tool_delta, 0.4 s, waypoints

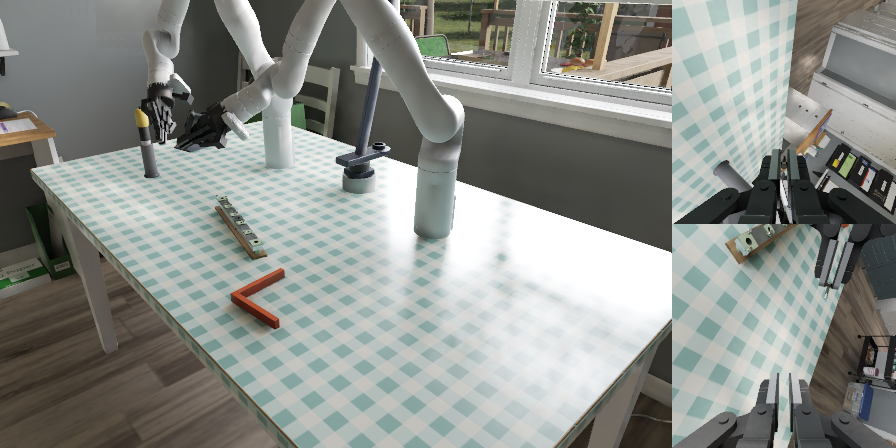R -491 401 1381, 11 70 -70, -21 -67 -71, 8. L -396 391 1295, -87 50 -1, -44 -77 -46, 5. Camera 1339, 0 44 90, 100 1 0

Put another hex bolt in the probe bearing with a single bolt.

R493431437516496477501 L539495459518506544495
